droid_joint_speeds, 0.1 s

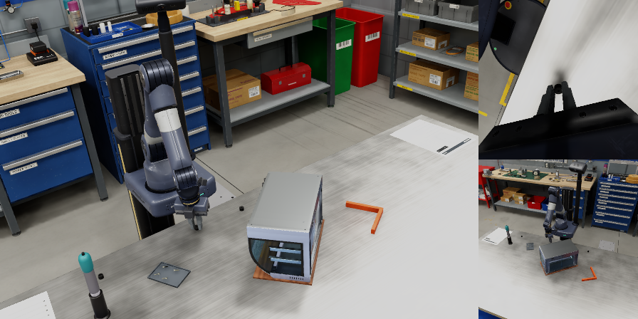R joints 9 32 117 8 38 30, 347 -26 22, -11 10 -99, 71 71 0, 16. Torso joints 430. Base. Camera 1658 -604 1088, -75 44 -50, 55 83 -9

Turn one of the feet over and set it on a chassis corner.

[0.30, 0.30, -0.42, 0.38, 0.78, -0.56, 0.88, 0.000, 0.000, 0.000, 0.00]
